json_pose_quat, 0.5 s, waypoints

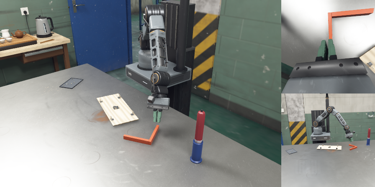R 364 471 835, 34 32 -89, 67 -75 -1, 6. Base. Camera 964 1217 1477, -50 -73 -47, -82 57 -2
{"arm": {"position": [0.364, 0.471, 0.835], "rotation": [0.090, -0.908, -0.345, -0.221], "gripper": 0.006}, "base": [0.000, 0.000, 0.000]}

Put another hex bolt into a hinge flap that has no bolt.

{"arm": {"position": [0.361, 0.467, 0.837], "rotation": [0.107, -0.901, -0.316, -0.276]}, "base": [0.000, 0.000, 0.001]}
